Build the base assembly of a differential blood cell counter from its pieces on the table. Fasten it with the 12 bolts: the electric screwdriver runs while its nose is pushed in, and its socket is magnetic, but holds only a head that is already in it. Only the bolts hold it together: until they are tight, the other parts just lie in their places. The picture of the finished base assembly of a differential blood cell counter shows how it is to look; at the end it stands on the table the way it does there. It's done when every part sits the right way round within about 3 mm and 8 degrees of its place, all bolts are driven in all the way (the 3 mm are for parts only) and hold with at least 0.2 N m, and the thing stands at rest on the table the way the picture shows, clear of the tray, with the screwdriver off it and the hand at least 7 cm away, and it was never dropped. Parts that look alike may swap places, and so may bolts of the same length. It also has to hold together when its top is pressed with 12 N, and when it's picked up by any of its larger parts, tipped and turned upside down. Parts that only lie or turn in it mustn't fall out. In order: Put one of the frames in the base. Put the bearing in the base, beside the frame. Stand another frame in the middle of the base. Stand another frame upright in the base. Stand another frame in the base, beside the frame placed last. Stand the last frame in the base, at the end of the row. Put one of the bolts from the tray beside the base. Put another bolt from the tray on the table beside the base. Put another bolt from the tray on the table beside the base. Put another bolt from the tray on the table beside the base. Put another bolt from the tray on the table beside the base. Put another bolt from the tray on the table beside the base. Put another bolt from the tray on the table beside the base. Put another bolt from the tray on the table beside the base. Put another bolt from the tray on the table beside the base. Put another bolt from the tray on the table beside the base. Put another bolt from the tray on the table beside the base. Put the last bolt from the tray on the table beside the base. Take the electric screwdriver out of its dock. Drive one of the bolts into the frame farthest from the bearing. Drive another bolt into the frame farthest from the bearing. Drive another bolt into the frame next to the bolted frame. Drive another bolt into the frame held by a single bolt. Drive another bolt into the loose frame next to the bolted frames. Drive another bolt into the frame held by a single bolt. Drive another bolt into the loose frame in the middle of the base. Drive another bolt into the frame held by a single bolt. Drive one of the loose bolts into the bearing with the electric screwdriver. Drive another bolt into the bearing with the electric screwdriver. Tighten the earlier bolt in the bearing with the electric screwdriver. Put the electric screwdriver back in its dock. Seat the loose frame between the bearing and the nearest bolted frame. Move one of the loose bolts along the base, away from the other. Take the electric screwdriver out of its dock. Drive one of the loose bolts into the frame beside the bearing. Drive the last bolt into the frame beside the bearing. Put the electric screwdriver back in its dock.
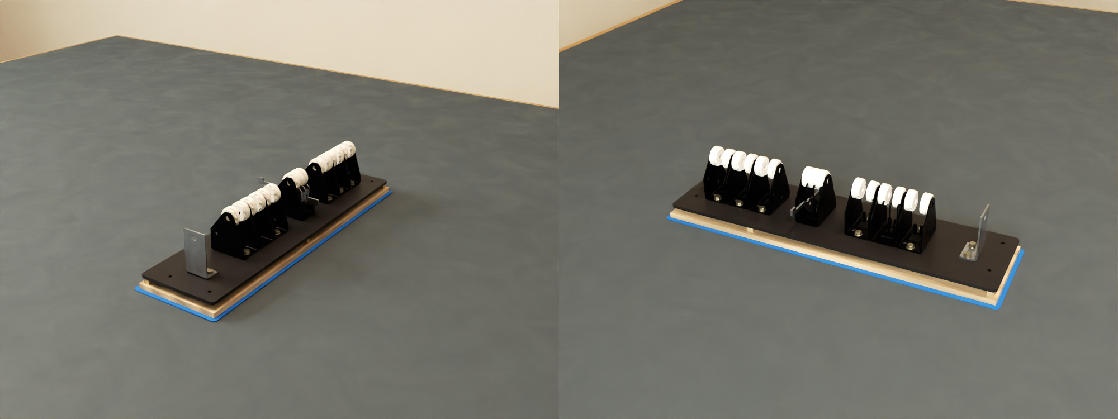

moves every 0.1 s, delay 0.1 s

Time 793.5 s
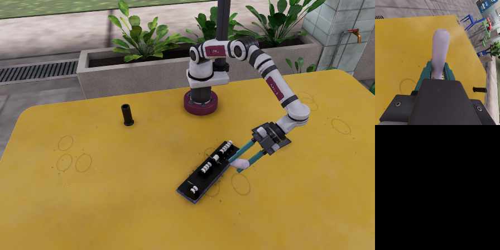C543 R534675387427560467432441544029

R517520478516478499500
R518521482516477499500
R519521486515477499500
R520520488514476500500
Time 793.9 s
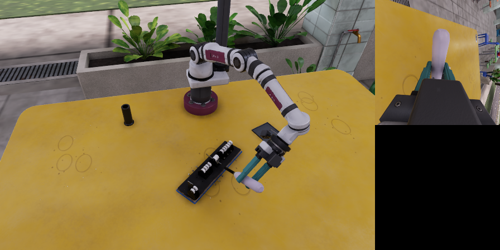C543 R540683379438569462424436509029

R518523492513475500500
R515527497511476500500
R510529502508481501500
R504530505505488500500
